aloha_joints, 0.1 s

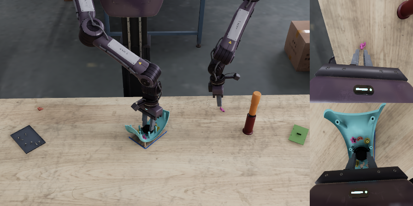R joints 63 -11 -108 50 -65 -20 15, 447 71 54, 10 -8 -99, -68 -74 -1, 32. L joints 65 75 -123 104 -35 -29 11, 285 417 46, 5 18 -98, 98 -19 2, 13. Torso joints 863. Base. Camera 1567 87 1176, -75 1 -66, 1 100 0
[1.129, 1.307, -2.142, 1.821, -0.616, -0.511, 0.197, 0.12, 1.095, -0.187, -1.885, 0.870, -1.127, -0.348, 0.258, 0.29, 0.863, 0.000, 0.000, 0.000]

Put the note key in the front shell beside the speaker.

[1.129, 1.306, -2.142, 1.821, -0.618, -0.512, 0.198, 0.12, 1.093, -0.167, -1.869, 0.865, -1.110, -0.306, 0.223, 0.00, 0.863, 0.000, 0.000, 0.000]
